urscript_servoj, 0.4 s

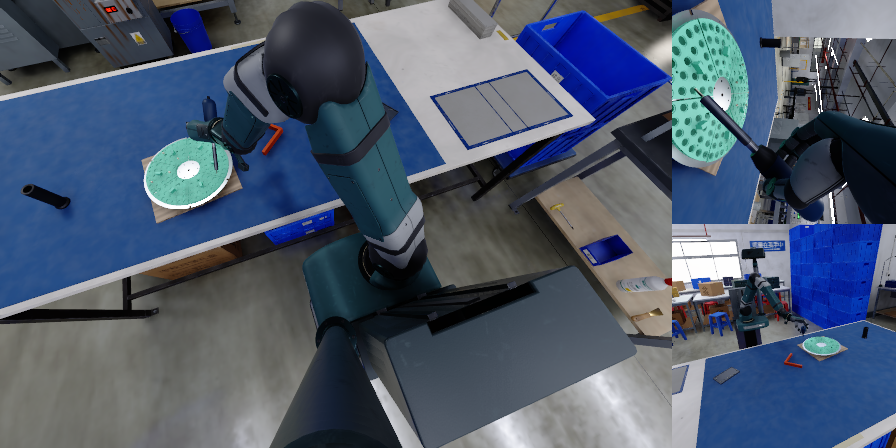R joints -34 25 116 -30 -54, 595 343 182, 78 -6 -62, 24 95 21, 24, tips 16 28 124, 22 67 125, 5 67 124. Torso joints 541. Base. Camera -7 155 707, 34 -12 -93, -33 -95 0
servoj([-0.6006, 0.4432, 2.0275, -0.5222, -0.9497])
rq_move(191)
set_thumb([0.016, 0.028, 0.124])
set_index([0.022, 0.067, 0.125])
set_middle([0.005, 0.067, 0.124])
set_torso([0.541])
set_base([0.000, 0.000, 0.0000])

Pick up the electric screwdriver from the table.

servoj([-0.4927, 0.3778, 2.0524, -0.3198, -0.6903])
rq_move(230)
set_thumb([0.017, 0.054, 0.115])
set_index([0.020, 0.049, 0.119])
set_middle([0.005, 0.058, 0.121])
set_base([0.000, 0.000, -0.0001])
